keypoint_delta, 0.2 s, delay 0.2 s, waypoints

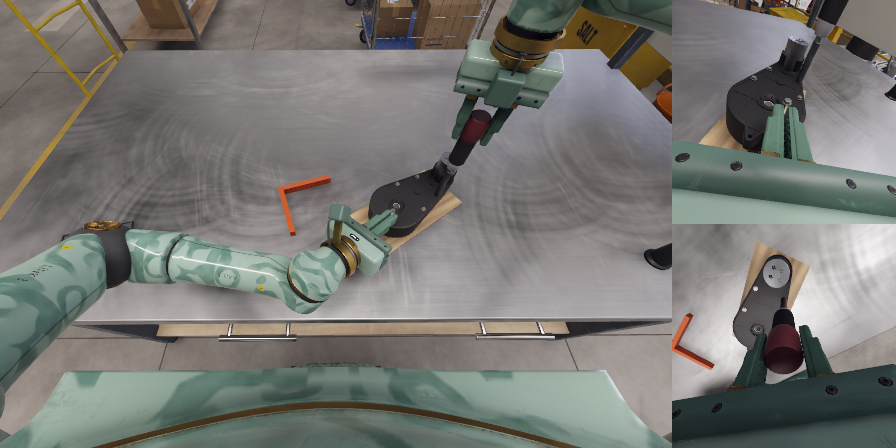R 221 293 341, 0 100 0, 94 0 -34, 34. L 101 434 263, 69 25 68, 72 -10 -69, 4. Base. Head 0 60. Camera 1287, 0 87 50, 100 0 0

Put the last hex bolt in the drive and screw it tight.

R501505501507500495489500502 L535518513505490498499486506 B500500500 E499499
